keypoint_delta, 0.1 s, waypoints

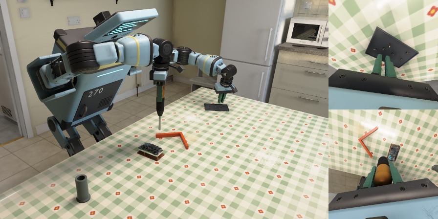R -5 418 1047, 0 100 0, -10 0 -99, 34. L 368 620 1520, -6 96 26, -97 0 -24, 10. Base. Camera 1429, 1 41 91, 100 -3 0

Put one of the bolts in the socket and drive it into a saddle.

R499499500498500466505500534 L502504501496500498505500501 B500500500
